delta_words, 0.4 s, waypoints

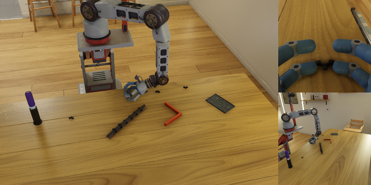R -80 1105 1292, -89 44 -12, -14 0 99, 22, tips 18 -19 131, 18 19 130, -18 20 131, -18 -20 131. Base. Camera 1125, 0 64 76, 100 -1 0

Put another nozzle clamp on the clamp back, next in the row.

R up 6 open 1t500500500i500500500m500497499r500502499
